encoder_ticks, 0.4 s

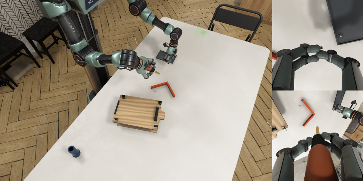R joints 16 7 101 43 -99 -87, 531 -140 319, 20 57 -80, -24 82 53, 18, tips 0 -18 145, 12 16 146, -12 18 146. L joints 22 1 51 14 -75 -114, 509 194 52, -2 -21 -98, 34 92 -21, 0, tips 0 6 129, 12 -3 130, -12 -3 130. Torso joints 900. Base. Camera 828 -720 1088, -32 45 -83, 86 52 -5
2227,2128,3201,2533,919,1054,18,0,-18,145,12,16,146,-12,18,146,2298,2057,2631,2204,1200,751,0,0,6,129,12,-3,130,-12,-3,130,900,0,0,2048

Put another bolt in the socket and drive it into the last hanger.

2228,2110,3177,2512,933,1037,4,0,13,129,12,-5,136,-12,-10,132,2349,2016,2579,2327,1192,1287,0,0,4,127,12,-2,130,-12,-2,129,900,0,0,2048
